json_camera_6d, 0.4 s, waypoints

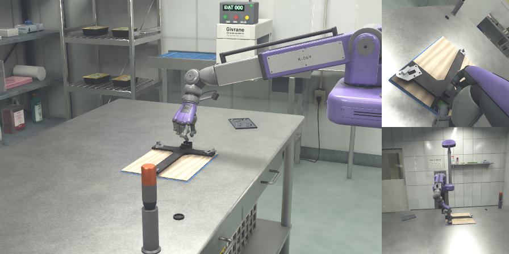R -7 48 1970, 3 93 37, -40 35 -85, 13, tips 17 25 104, 17 70 105, 6 36 87, -9 31 78, -18 32 70. Base. Camera 652, -1 -96 -28
{"arm": {"position": [-0.007, 0.048, 1.970], "rotation": [0.917, 0.120, -0.379, -0.397, 0.352, -0.848], "gripper": 0.013, "thumb": [0.017, 0.025, 0.104], "index": [0.017, 0.070, 0.105], "middle": [0.006, 0.036, 0.087], "ring": [-0.009, 0.031, 0.078], "little": [-0.018, 0.032, 0.070]}, "base": [0.000, 0.000, 0.000]}

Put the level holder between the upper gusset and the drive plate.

{"arm": {"position": [0.002, 0.065, 1.850], "rotation": [0.664, 0.176, -0.727, -0.728, 0.373, -0.575], "gripper": 0.018, "thumb": [0.017, 0.022, 0.105], "index": [0.017, 0.074, 0.105], "middle": [0.006, 0.036, 0.086], "ring": [-0.009, 0.031, 0.078], "little": [-0.018, 0.032, 0.070]}, "base": [0.000, 0.000, 0.000]}
